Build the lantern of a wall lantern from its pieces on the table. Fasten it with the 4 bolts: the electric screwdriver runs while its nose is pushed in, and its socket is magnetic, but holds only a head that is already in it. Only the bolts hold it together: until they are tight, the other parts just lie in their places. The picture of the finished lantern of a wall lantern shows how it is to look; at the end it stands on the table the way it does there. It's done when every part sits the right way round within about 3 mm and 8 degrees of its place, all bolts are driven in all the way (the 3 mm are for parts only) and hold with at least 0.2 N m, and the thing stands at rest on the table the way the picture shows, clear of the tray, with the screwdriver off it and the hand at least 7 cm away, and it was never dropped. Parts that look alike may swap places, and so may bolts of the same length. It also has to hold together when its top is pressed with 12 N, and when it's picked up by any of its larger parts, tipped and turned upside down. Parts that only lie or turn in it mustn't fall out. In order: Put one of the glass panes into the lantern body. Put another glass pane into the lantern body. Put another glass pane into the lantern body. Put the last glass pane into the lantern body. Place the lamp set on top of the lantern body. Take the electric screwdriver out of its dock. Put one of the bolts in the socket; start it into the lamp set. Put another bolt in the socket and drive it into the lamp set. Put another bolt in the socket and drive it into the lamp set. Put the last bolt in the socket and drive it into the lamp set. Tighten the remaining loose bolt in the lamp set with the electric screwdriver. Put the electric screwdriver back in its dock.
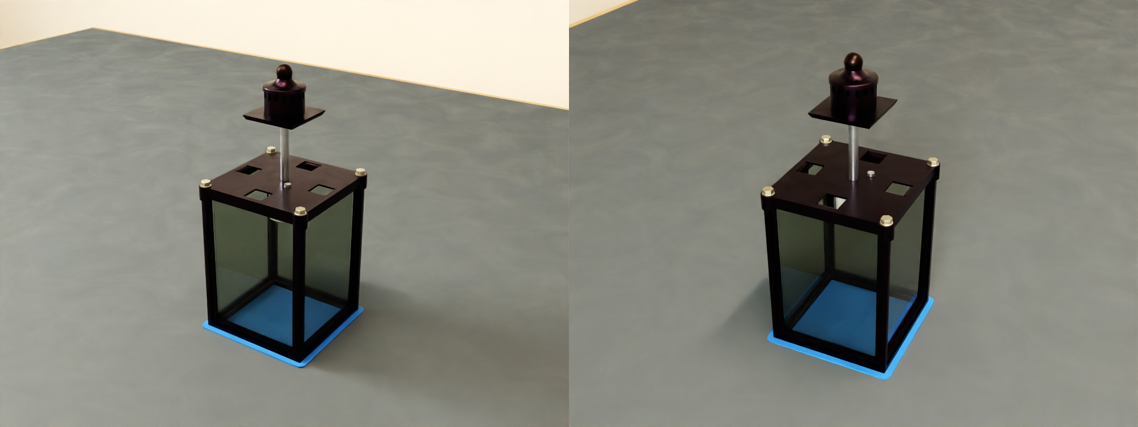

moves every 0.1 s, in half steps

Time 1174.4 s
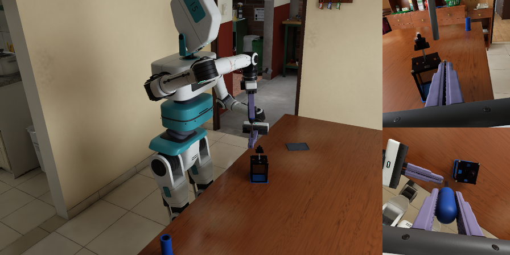C525 R562666634503600497490497401032e510595580 L562707637469521407405500531002e541692761

R467510530506498508500 L480500517496500501500
R488520514
R498520504
R501508502
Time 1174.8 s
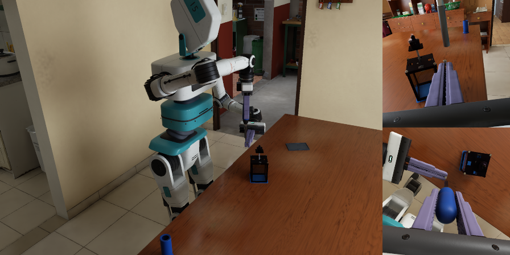C525 R558670638500600499491499400032e511597580 L559707639469519407405500531002e539692763

hold
hold
hold
hold
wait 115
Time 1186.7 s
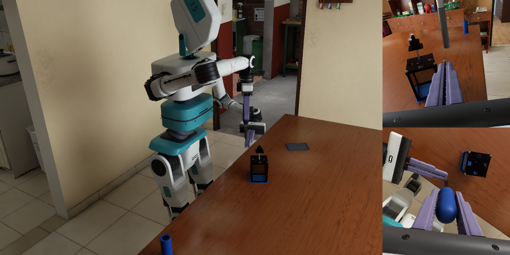C525 R558670638500600499491499400032e512597580 L559707639469519407405500531002e539692763

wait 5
R503506500
R506514501
R508518501
R509516499
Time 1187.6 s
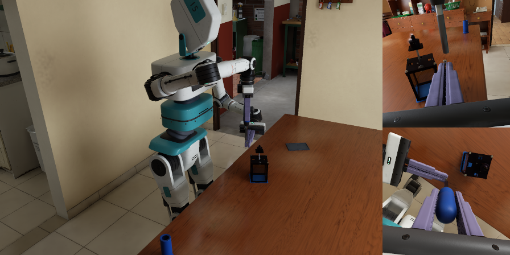C525 R559673638499600499491499400032e513598580 L559707639469519407405500531002e539692763

R507512500
R503508500
R501508502
R498508501
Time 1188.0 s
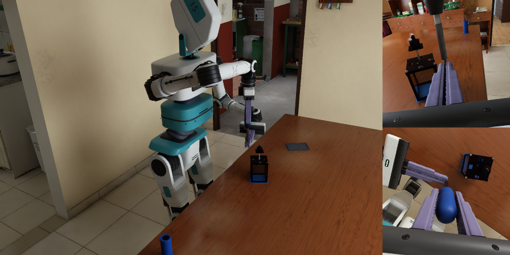C525 R560675638500600499491499400032e513600581 L559707639469519407405500531002e539692763

R498508501
R500506500502500499500
R499508498
R499510498
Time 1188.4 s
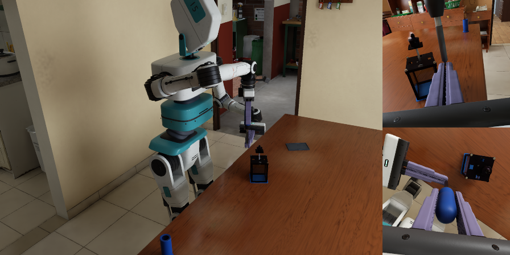C525 R560677638500600500491500400032e513600580 L559708639469520407405500531002e539691764

R500512500
R502514499
hold
hold
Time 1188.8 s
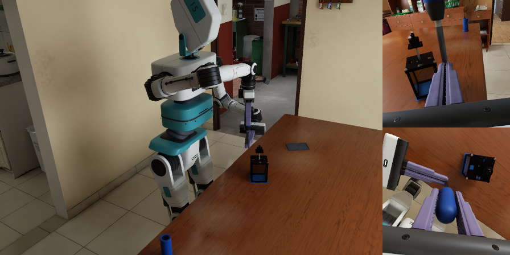C525 R560678638500600500491500400032e513601580 L559708639469520407405500531002e539691764

hold
hold
R500502500
R500496500
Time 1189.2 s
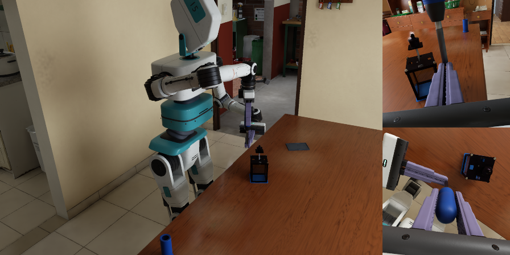C525 R560678638500600500491500400032e514601580 L559708639469520407405500532002e539691763

R501496502
hold
hold
hold
hold
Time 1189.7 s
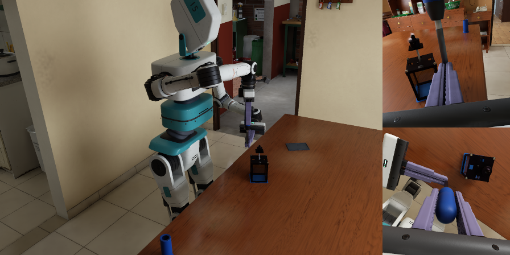C525 R560677638500600499491499400032e514601580 L559707639469519407405500531001e539691763

hold
hold
hold
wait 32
L500498500500500500515
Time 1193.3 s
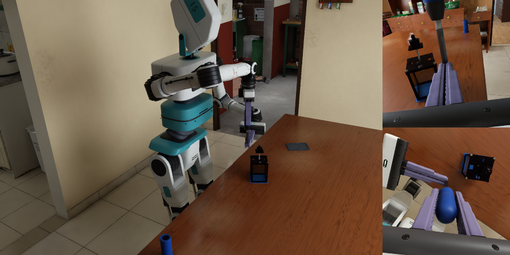C525 R560677638500600499491499400032e514601580 L559707639469519407405500531001e539691763

hold
hold
hold
hold
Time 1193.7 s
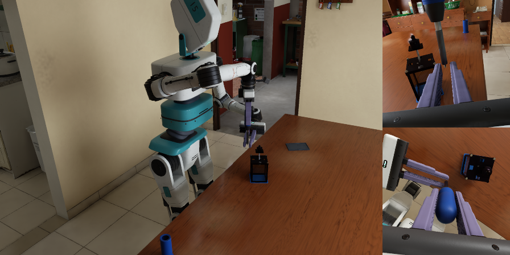C525 R560678638500600500491500400032e514601580 L559707639469519407405500531016e539691764

hold
hold
hold
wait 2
R500496500 L500500503
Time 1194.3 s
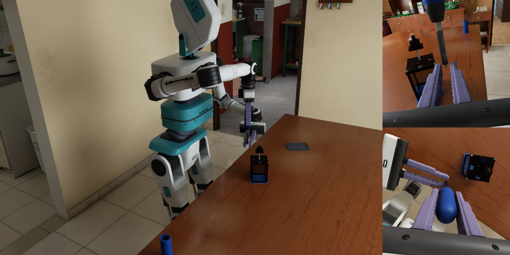C525 R560678638500600500491500400032e513601580 L559707639469519407405500531016e539691763

R499488498 L505498514
R499482498 L512496524500500500493
R500480497 L520496515502500499500
R500480490498500501500 L527498501503500498500
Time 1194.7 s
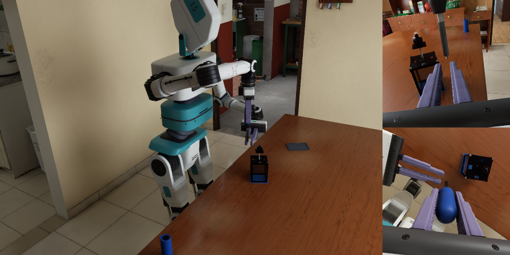C525 R560674637500600500491500400032e513600580 L563706642469520407405500531016e539690766

R498488477 L533502484506500498500
R496496463 L533504477506500498500
R491502445501498504500 L532504473506500498497
R485504430500498507500 L532502473506500498500
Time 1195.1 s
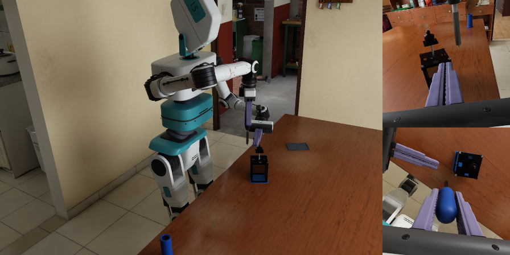C525 R559674628498600500492499400032e509600575 L570707637469524408405500532001e547691761

R490506416 L529504475506500498497
R499508411501500502500e457508459 L525504480
R506506421500500497500 L514502488502500499500
R511504436499502496500
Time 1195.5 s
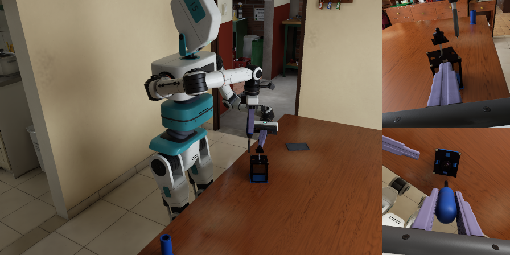C525 R559675610498600501492500400032e500602567 L574708633469527409405500532000e552691756

R511510456498502497500
R508518473498500497500
R504526488
R501526494
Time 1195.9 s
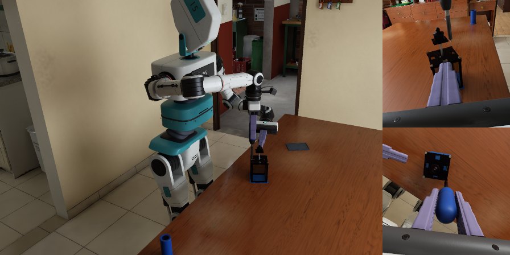C525 R560680604500600500491500400032e498605564 L574708634469527409405500532000e552691756

R500514500
hold
R500498500
R500498500
hold
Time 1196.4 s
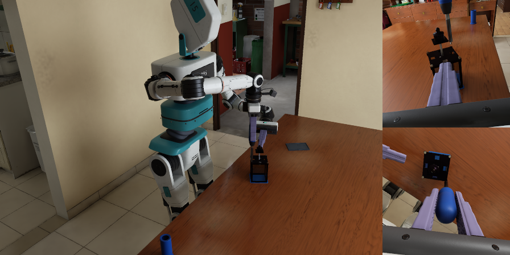C525 R561681604500600499491499400032e498606564 L574708634469527409405500532000e552691756

hold
hold
hold
hold
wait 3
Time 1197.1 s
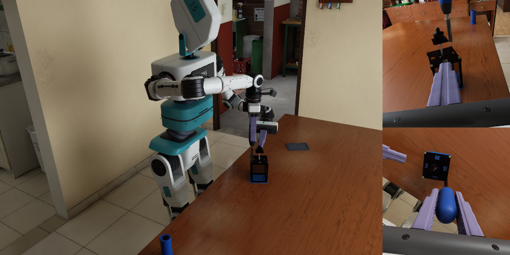C525 R561681604500600500491500400032e498606564 L574708634469527409405500532000e552691756

hold
hold
hold
hold
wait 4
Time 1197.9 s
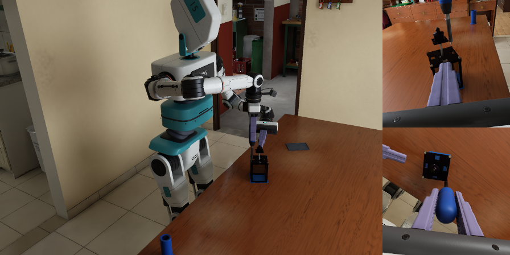C525 R561681604500600500491500400032e498606564 L574708634469527409405500532000e552691756

hold
hold
hold
hold
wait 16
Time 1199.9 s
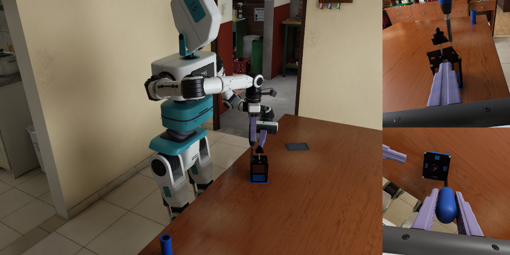C525 R561681604500600500491500400032e498606564 L574708634469527409405500532000e552691756

hold
hold
hold
hold
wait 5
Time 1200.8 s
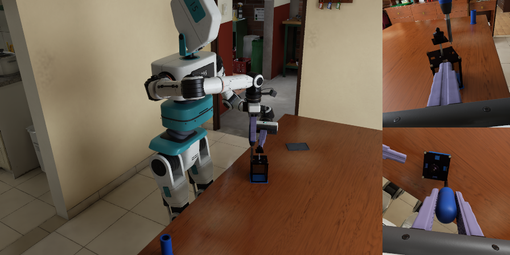C525 R561681604500600500491500400032e498606564 L574708634469527409405500532000e552691756

hold
hold
hold
hold
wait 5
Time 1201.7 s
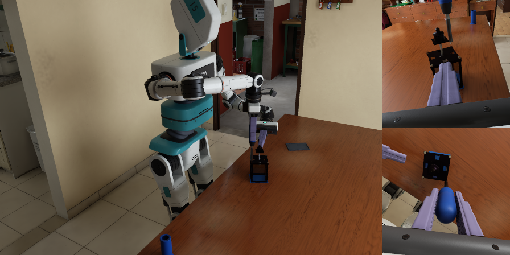C525 R561681604500600500491500400032e498606564 L574708634469527409405500532000e552691756

hold
hold
hold
hold
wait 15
